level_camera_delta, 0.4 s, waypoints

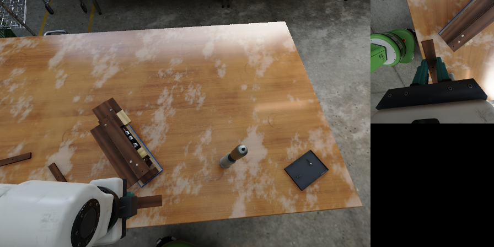R -131 424 -25, 1 100 1, -11 -1 99, 23. Base. Head 20 68. Camera 706, 0 93 37, 100 0 0

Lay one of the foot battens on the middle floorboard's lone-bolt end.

R486508529500454500477
